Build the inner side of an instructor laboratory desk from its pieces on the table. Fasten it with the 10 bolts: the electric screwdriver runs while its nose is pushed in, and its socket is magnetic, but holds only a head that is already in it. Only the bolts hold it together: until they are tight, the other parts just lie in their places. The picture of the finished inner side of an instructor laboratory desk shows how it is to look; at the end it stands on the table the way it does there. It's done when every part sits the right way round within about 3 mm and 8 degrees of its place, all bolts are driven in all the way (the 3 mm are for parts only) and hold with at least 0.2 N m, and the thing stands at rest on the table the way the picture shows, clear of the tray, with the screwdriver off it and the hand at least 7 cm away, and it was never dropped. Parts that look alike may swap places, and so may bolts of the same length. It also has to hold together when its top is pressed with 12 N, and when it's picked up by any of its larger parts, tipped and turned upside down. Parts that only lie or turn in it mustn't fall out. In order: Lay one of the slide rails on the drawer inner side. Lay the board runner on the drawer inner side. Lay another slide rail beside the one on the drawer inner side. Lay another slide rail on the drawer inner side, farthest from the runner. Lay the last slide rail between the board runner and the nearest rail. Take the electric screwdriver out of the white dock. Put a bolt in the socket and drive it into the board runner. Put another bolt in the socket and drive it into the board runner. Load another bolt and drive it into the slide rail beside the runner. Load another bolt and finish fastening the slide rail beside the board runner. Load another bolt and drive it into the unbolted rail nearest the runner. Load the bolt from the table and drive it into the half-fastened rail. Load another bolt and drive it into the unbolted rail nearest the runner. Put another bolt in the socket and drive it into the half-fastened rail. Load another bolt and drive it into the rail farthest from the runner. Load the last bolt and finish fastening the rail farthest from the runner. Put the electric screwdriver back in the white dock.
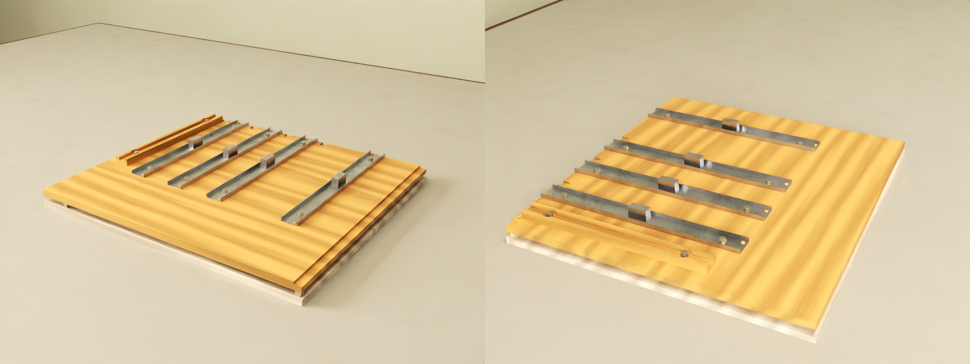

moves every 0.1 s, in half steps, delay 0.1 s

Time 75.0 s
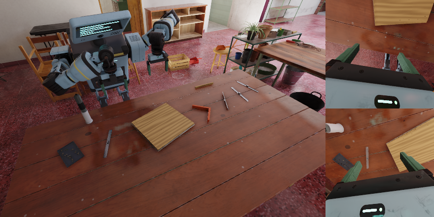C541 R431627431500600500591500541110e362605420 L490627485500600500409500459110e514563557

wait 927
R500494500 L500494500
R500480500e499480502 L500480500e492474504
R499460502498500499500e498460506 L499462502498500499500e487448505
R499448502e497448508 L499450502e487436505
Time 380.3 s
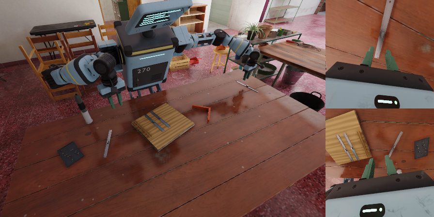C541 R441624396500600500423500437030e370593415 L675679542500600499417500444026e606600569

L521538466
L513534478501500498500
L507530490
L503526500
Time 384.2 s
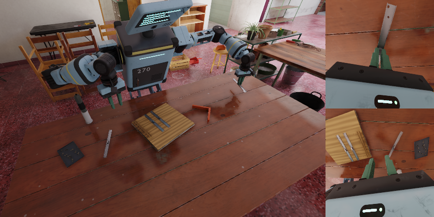C541 R441624396500600500423500437030e370593415 L650677520501600500400501492007e604594574

L408498450499546502500
L408496450500546500500
L410496451500546500500e502510497
L412496451502546501500
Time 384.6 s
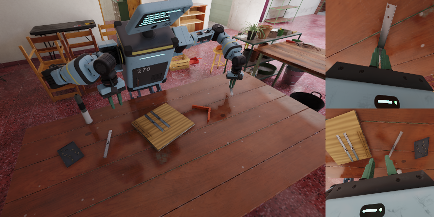C541 R441624396500600500423500437030e370593415 L630676509501600500404501528007e603592575

L412498451502546501500
L408500453499548502500
L407502452499548502500
L410500451500546500500
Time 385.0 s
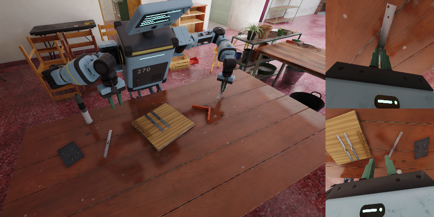C541 R441624396500600500423500437030e370593415 L610676498501600500420501560007e605596572

L410500451500546500500
L410500451500546500500
L410502451502546501500
L411500450502546501500e513548426
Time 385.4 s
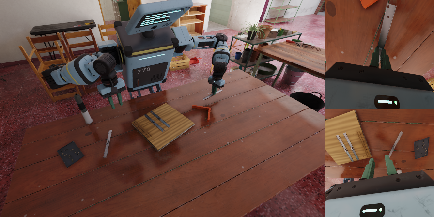C541 R441624396500600500423500437030e370593415 L590676487501600500446501584007e608605562

L411500450500546500500
L410500451500546500500
L408502453500546500500
L410498451500546500500
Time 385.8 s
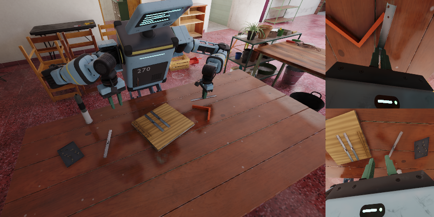C541 R441624396500600500423500437030e370592416 L570676476501600500479500598007e610617544

L408498453499546502500e482540397
L408498453500546500500
L410496451500546500500
L408494450500546500500
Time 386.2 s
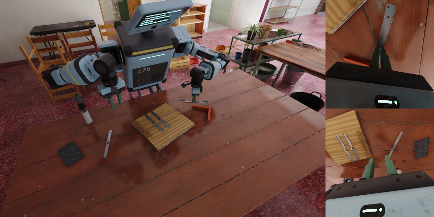C541 R441624396500600500423500437030e370593415 L549676466501600500514500599007e606626522

L408494450500546500500
L407496447499546502500
L408496450499546502500
L410498454500546500500
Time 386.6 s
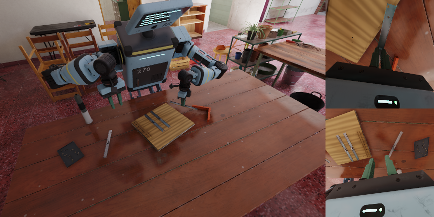C541 R441624396500600500423500437030e370593415 L529675454500600500548500588007e595632499

L418498457500542500500
L429498462500536500500
L447498470499526502500
L466500479499518502500
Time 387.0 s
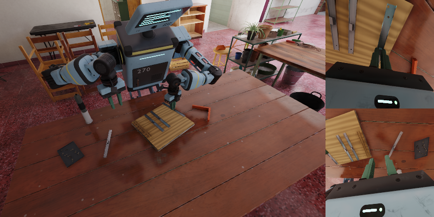C541 R441624396500600500423500437030e370593415 L512675446501600500572500569007e580632482

L484500489500510500500
L495500497
hold
hold
hold
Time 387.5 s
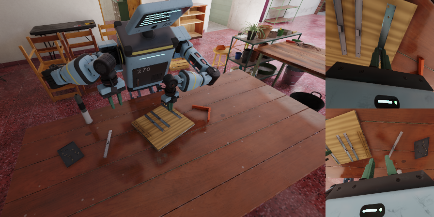C541 R441624396500600500423500437030e370593415 L509675444501600500576500565007e576632478

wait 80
L498506506
L497516515
L494528525
L494534533
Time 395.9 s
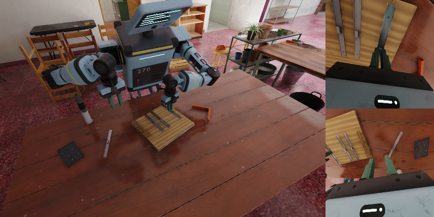C541 R441624396500600500423500437030e370593415 L508676445501600500576500565007e576633479

L497532525
L498528513
L498522506
L499516502
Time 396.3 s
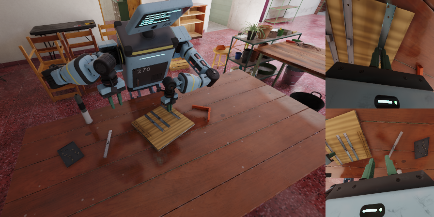C541 R441624396500600500423500437030e370593415 L507683450501600500576500565007e577637482

L500514500
L500512500
L500508500
L500506500
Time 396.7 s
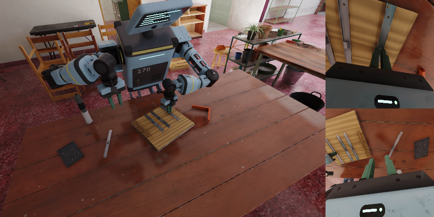C541 R441624396500600500423500437030e370593415 L507686450500600500576500565007e577639482

L500508500
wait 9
L500506500
L500502500
L500500500500500500514
L500500500500500500509
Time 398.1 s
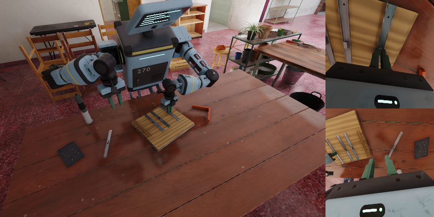C541 R441624396500600500423500437030e370593415 L507686450500600500576500565007e577639482

hold
hold
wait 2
L500494500
L500482500
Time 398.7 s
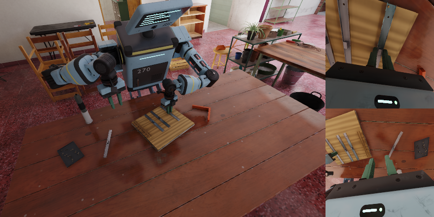C541 R441624396500600500423500437030e370593415 L507687450500600500576500565016e577639482

L505468493500500500505
L513456485
L523452474500500500507
L530456465
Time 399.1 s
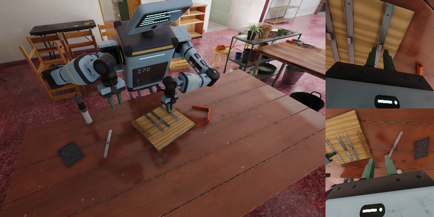C541 R441624396500600500423500437030e370593415 L508680449500600500576500565021e578635481

L529466466
L520476475
L512486486
hold
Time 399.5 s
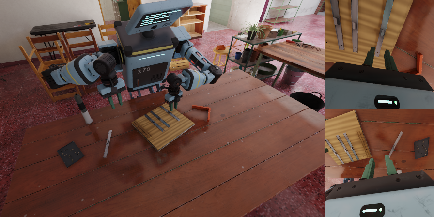C541 R441624396500600500423500437030e370593415 L514672442500600500576500565028e580630480

L500500500500500500505
hold
L500500500500500500497
hold
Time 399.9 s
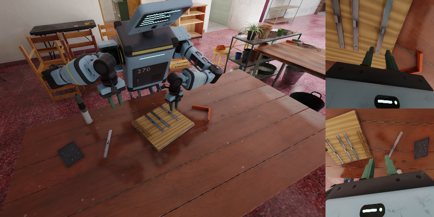C541 R441624396500600500423500437030e370593415 L515671442500600500576500565033e580629480

hold
hold
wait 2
Le492518504
hold
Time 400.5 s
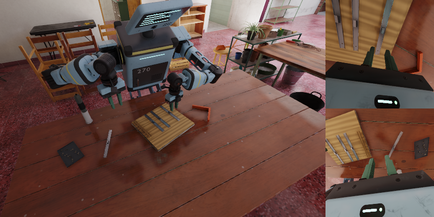C541 R441624396500600500423500437030e370593415 L515671441500600500576500565030e580629480

hold
hold
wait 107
B499498500
B497494500
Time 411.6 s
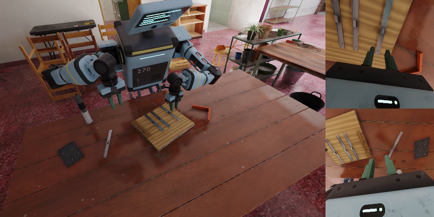C541 R441624396500600500423500437030e370593415 L515671442500600500576500565030e579632480

B496491500
B494488500
B493485500
B492481500
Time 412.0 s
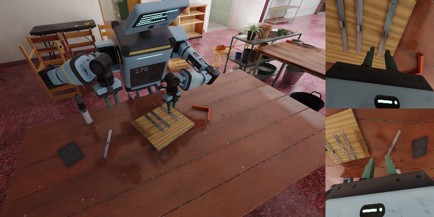C541 R436624396500600500423500437030e366593416 L510671442500600500576500565030e575632481

B490479499
B489476499
B488474500
B487472500
